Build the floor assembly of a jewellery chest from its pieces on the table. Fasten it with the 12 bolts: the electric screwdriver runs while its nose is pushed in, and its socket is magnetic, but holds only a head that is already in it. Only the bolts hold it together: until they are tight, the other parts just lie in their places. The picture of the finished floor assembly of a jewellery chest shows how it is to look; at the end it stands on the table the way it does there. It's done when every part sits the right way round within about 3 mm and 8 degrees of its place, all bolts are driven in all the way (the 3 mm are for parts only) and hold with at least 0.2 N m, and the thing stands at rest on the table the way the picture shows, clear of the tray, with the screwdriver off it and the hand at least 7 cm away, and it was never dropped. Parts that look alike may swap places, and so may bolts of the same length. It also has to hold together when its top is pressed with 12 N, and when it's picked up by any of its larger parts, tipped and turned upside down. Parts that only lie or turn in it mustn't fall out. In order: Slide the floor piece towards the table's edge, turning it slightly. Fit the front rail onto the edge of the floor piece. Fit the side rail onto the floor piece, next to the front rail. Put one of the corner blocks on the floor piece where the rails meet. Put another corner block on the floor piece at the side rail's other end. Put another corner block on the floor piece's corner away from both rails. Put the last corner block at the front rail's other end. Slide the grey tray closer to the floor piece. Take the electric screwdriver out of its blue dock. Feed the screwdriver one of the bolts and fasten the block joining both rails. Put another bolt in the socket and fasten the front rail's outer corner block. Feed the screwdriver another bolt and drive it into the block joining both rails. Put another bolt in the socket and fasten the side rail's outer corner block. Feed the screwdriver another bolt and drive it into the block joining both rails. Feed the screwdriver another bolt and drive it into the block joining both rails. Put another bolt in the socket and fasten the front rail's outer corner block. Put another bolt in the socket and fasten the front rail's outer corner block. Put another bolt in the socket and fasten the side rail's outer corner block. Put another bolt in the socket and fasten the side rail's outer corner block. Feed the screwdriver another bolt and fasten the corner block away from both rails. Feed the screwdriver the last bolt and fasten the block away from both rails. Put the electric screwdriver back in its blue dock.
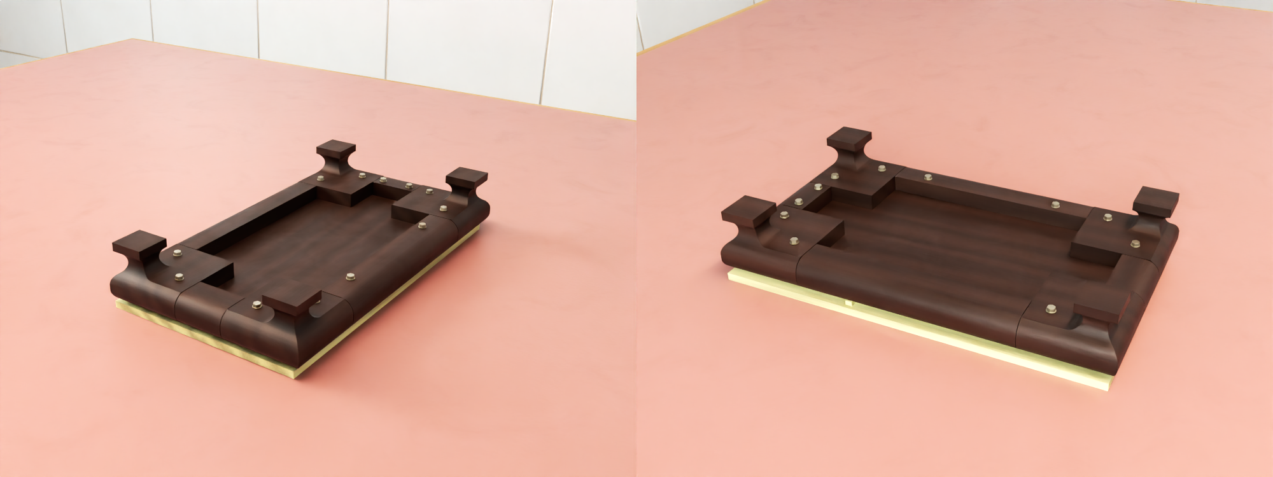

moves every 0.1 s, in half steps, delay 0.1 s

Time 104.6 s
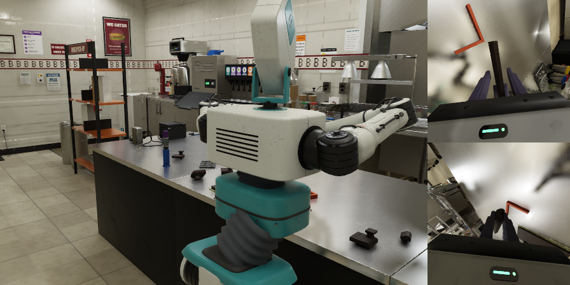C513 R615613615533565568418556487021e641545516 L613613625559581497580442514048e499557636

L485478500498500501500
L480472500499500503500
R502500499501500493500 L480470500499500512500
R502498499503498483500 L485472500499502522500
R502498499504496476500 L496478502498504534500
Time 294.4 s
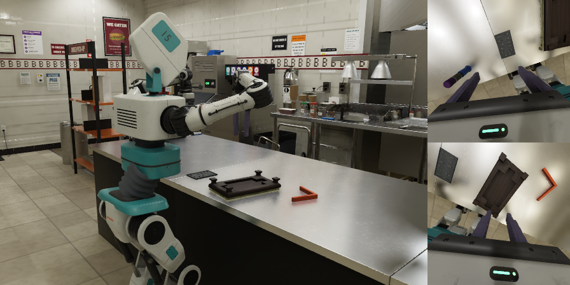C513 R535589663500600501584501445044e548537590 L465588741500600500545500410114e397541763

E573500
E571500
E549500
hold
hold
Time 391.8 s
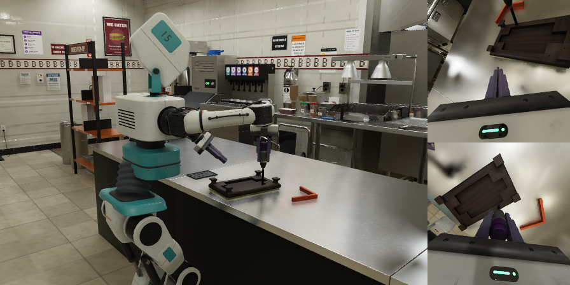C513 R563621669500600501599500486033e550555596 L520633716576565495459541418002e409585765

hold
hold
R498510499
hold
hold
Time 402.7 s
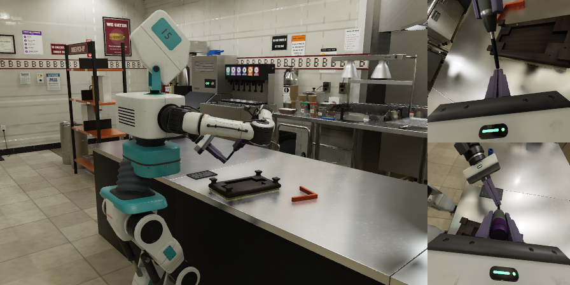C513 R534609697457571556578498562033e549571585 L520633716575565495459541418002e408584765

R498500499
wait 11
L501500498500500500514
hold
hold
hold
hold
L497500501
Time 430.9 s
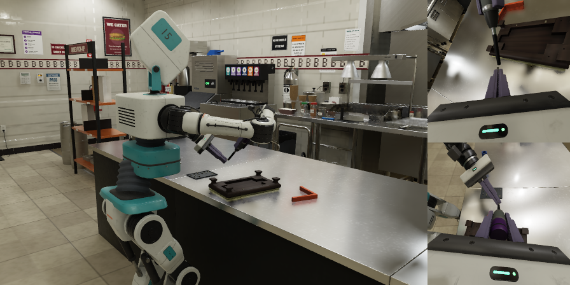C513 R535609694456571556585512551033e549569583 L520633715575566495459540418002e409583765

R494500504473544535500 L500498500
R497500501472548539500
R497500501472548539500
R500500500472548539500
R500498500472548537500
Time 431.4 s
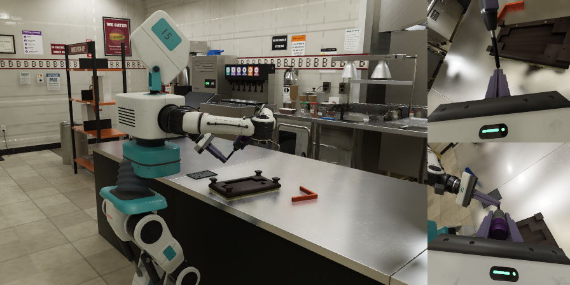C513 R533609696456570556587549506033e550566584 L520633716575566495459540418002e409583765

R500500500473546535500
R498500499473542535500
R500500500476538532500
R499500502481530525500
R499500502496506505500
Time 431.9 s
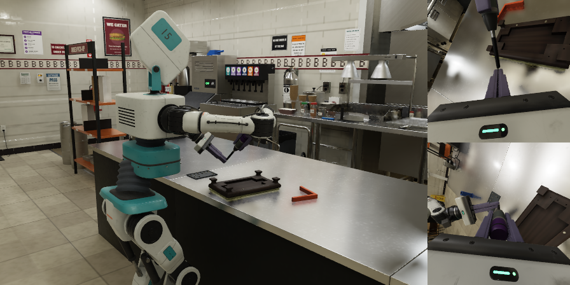C513 R533609696456570556559570459033e550564584 L520633716575566495459540418002e409583765

R497500501512480483500
R497500501523464472500
R497500501526460467500
R497500501526458467500
R497500501526458467500
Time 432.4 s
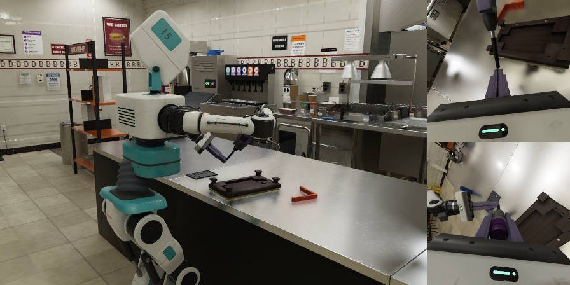C513 R533609696457570556574563477033e550566584 L520633716575566495459540418002e409583765

R497502501526456467500
R498500499526456467500 L501498498
R498500499526458467500
R497500501526458467500
R499502502524458468500
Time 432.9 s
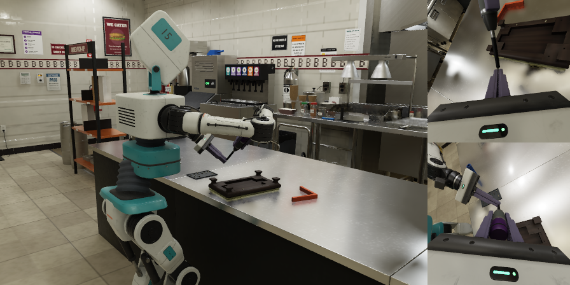C513 R533609696457570556590536524033e549569584 L520633716575566495459540418002e409583765

R499502502523460470500
R499502502523462470500e499502502
R497502501523464472500
R497502501515478482500
hold
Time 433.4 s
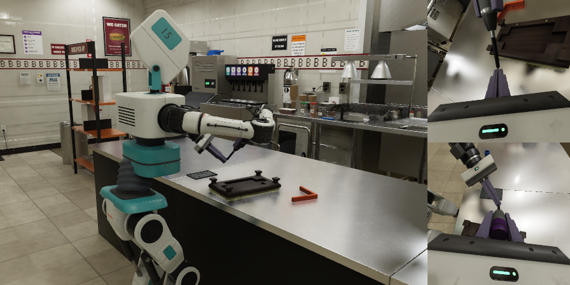C513 R534609696457571556580501560033e549570585 L519633716575566495459540418002e409582765

R497500501500498500500
hold
hold
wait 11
R498498499
R501496496499502502500
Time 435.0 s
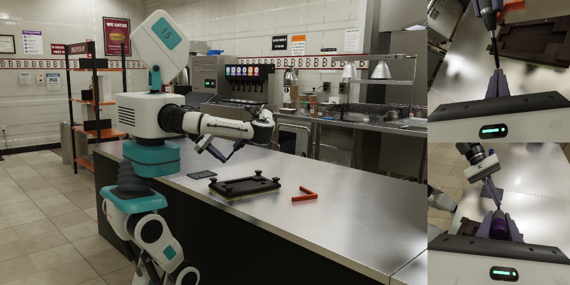C513 R534609696457571556578498563033e549570585 L519633716575566495459540418002e409583765

R503496492496506505500
R506498489493510508500
R508498490492512510500
R507498492494512511500
R504498495496508505500
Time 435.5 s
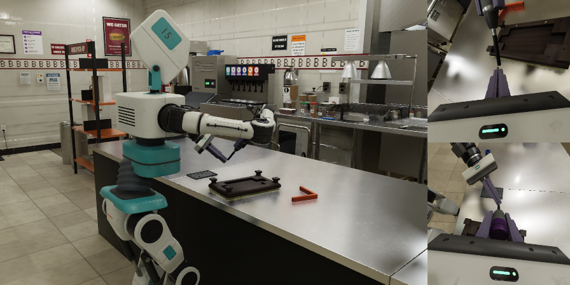C513 R535609694456571556582506557033e549570584 L520633715575566494459540418002e409583765

hold
R500498500
hold
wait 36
R500498500499502502500
R495494507492512510500
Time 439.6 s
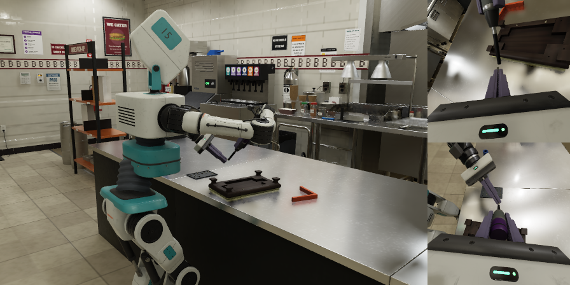C513 R535609694457571556584508554033e549570583 L520633716575566495459540418002e409583765

R492492512484526522500
R492494510479538531500
R494500506475546536500
R497500503472548537500
R499500502472548539500
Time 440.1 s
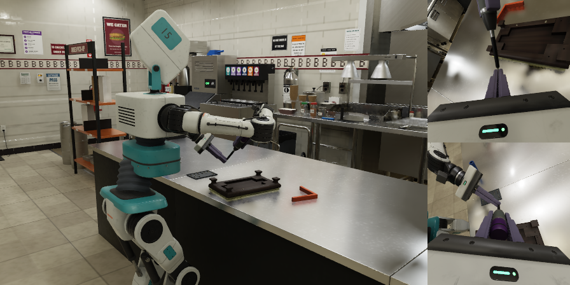C513 R533608696457570556590538522033e549568584 L520633716575566495459540418002e409583765

R500500500470548538500
R500500500470548538500
R500498500473546535500
R498500499475542534500
R498500499477538530500
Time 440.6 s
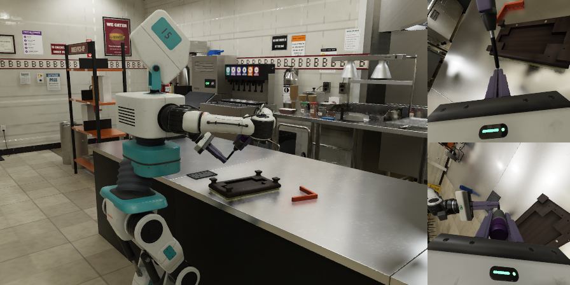C513 R533608696457571556569566471033e550566584 L520633716575566495459540418002e409583765

R499500502481532525500e502486501
R499500502496506505500 Le498500499
R499500502512478483500e499504502
R497500501523464472500
R498506499526460469500
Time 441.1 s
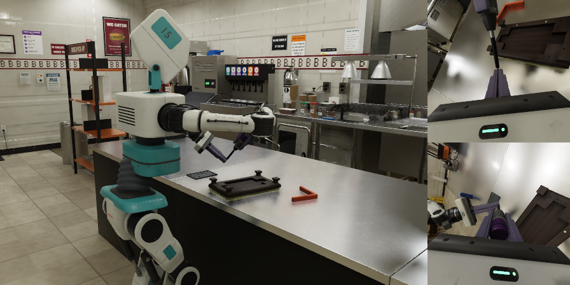C513 R533608696457571556565567464033e550564585 L519633716575566495459540418002e409582765

R499500502526458467500
R497500501526456467500
R497502501526456467500
R497502501526458467500
R497500501526458467500
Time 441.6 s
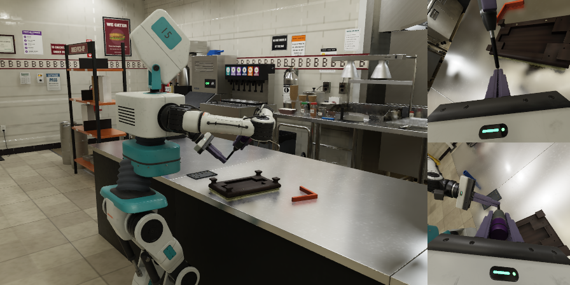C513 R533609696457570556588546510033e549567585 L519633716575566495459540418002e409583764

R498500499525458466500
R497502501525458466500
R497502501524460468500
R497502501523462470500
R499502502523464472500
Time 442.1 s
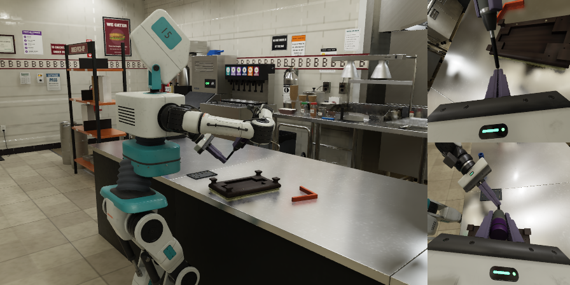C513 R533609696457571556585512551033e549570585 L519633716575566495459540418002e409583764

R499504502515476482500
hold
R497502501
hold
hold
hold
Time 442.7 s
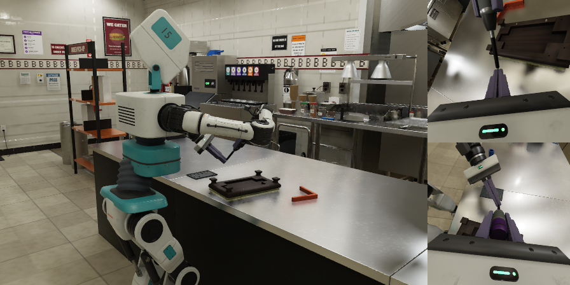C513 R533609697457571556578498563033e549571585 L519633716575566495459540418002e409583764

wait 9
R500500500
R501498496499502502500
R505496493496506505500
R505498491493510508500
R508500490492512510500
R507500492494512511500
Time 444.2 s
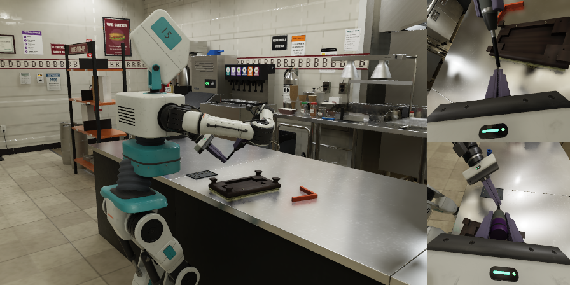C513 R534609695456571556581503559033e549571585 L520633715575566494459540418002e409583764

R504500495495508507500
hold
hold
hold
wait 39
R500498500499504502500
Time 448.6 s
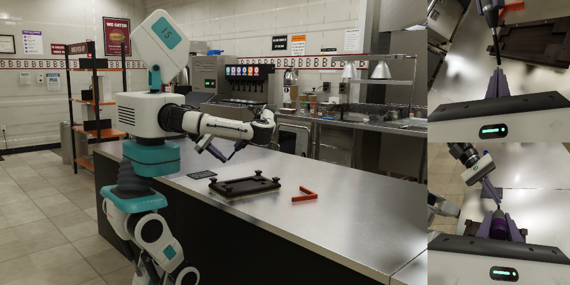C513 R535609694456571556583508555033e549571584 L520633716575566495459540418002e409583764

R496494505492516512500e502488501
R495492509483528524500
R495494509476540532500
R496500505473546535500
R497502501472548537500
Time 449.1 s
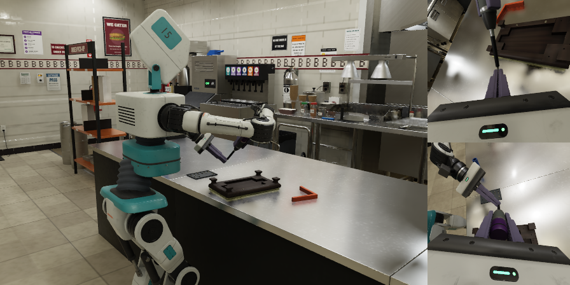C513 R534608696457570556590531530033e549569584 L520633716575566495459540418002e409583764

R497500501472548539500
R498498499470548538500
R500498500470546538500
R499498502473544535500
R499500502475542534500
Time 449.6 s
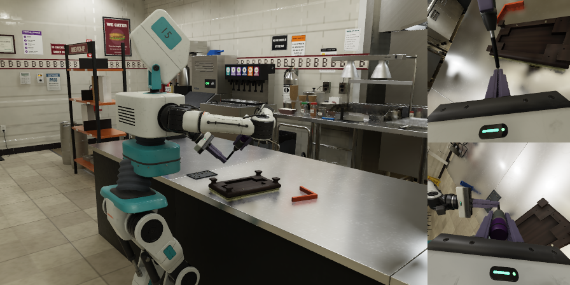C513 R533608696456571556574563478033e550566585 L520633716575566495459540418002e409583764

R498500499479538531500
R498500499484528522500
R497500501500500500500
R497500501516474480500
R497500501523462470500e501502503
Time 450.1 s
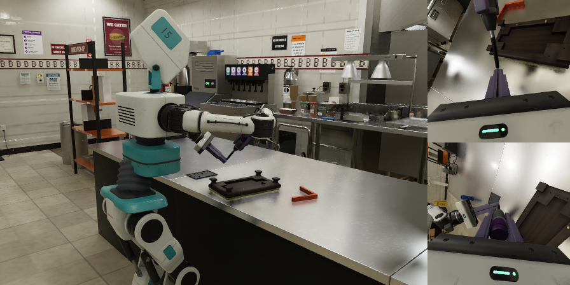C513 R533609696457570557559569459033e550565584 L519633716575566495459540418002e409583764

R497502501525460466500
R499500502525458466500
R500498500526458467500
R498502499526458467500
R498502499526458467500
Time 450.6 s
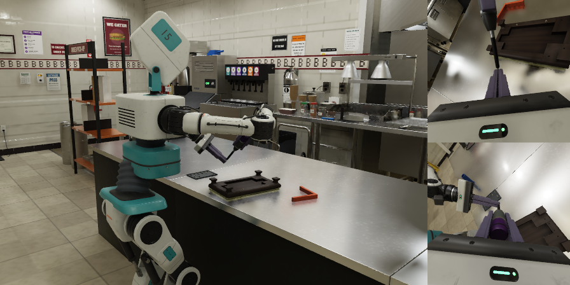C513 R533609696457570556586551502033e550567585 L519633716575566495459540418002e409583765

R499500502526456467500
R499500502526458467500
R499500502524460468500
R497502501523460470500
R497502501523462470500
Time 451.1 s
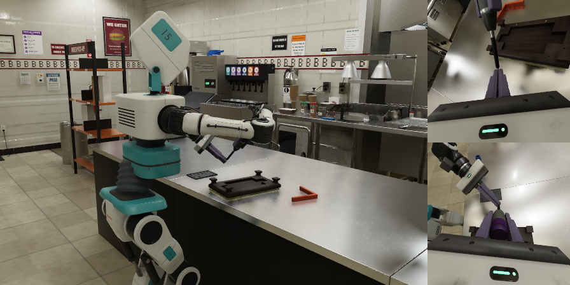C513 R534609696457571556587517546033e549570585 L520633716575566495459540418002e409583765

R497502501520468473500
R499500502512480485500
hold
hold
hold
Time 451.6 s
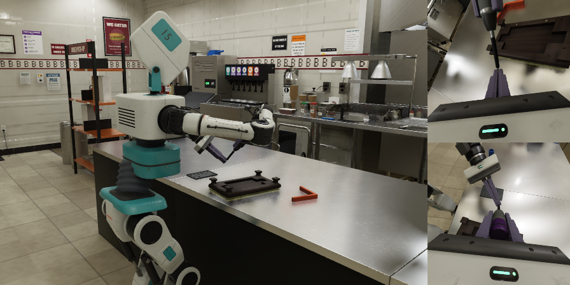C513 R534609696457571556578498563033e549571585 L519633716575566495459540418002e409583765

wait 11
R501498498
R502496494499504504500
R505496491495508507500
R508498490493512508500
R510498491492512510500 L497502501500500500500
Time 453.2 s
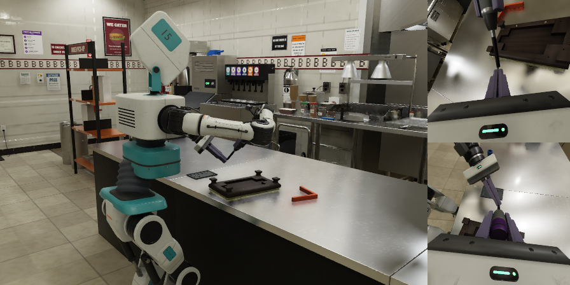C513 R534609695457571556580502560033e549571584 L520633715575566494459540418002e409583765

R507500492493510508500
R503500497496506505500 L500502500
hold
hold
hold
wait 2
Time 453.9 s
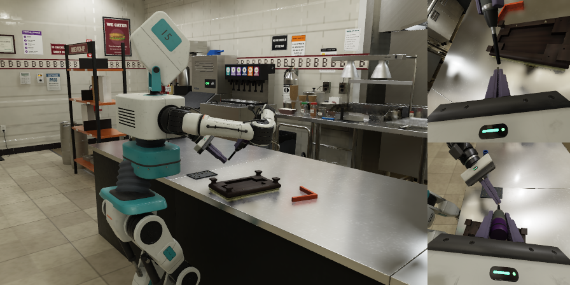C513 R536609694457571556583508555033e549571583 L520633715575566494459540418002e409584765

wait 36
R498498499499504502500
R494496506492516512500
R490494509483528524500
R491496507476538532500 L499498502
R496498505473546535500
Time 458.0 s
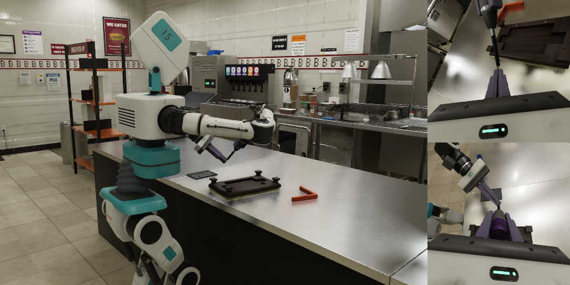C513 R534608695456570556589523540033e549570584 L520633715575566494459540418002e409584765

R497498503472548537500
R497500501472548539500
R500500500470548538500
R500500500470548536500
R497498501473546535500
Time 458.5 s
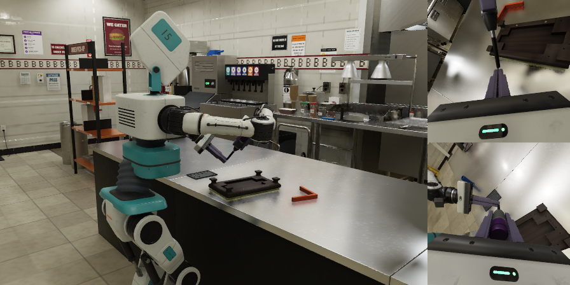C513 R533609696457571556580559488033e549568584 L520633716575566494459540418002e409583765

R498500499475542534500
R499500502477536530500
R499500502484526522500e501488503
R497500501500502500500
R497500501516476480500
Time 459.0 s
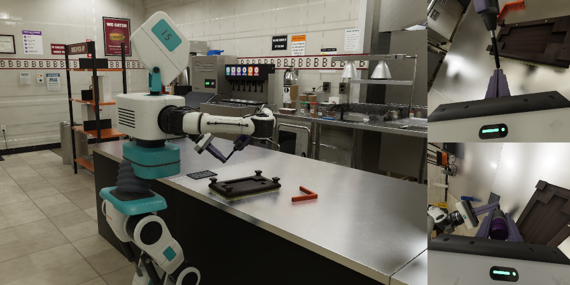C513 R533609696457570556554570454033e550565585 L520633716575566495459540418002e409584765

R497502501523462470500
R497502501526458469500
R497502501526458467500
R499500502526456467500
R499500502525456466500
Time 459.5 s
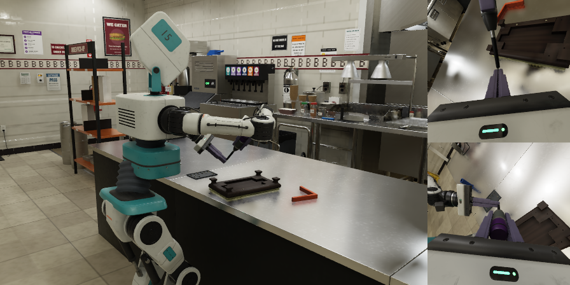C513 R533609696457571556582556493033e550567584 L519633716575566495459540418002e409584765

R497502501525458466500
R498502499526458467500
R500502500526456467500
R499500502526458469500
R497502503523460470500
